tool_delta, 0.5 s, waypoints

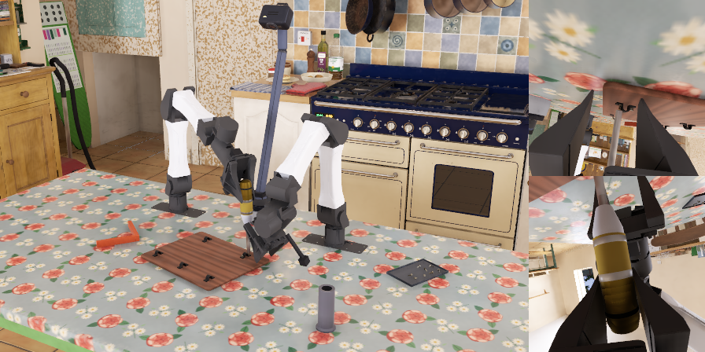R -56 648 1730, 48 47 -74, 84 -1 54, 36. L -5 817 1697, -45 75 49, -72 3 -69, 55. Camera 1600, 0 32 95, 100 1 0

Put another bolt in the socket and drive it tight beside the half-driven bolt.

R498499496500501500490 L500500500500500500501
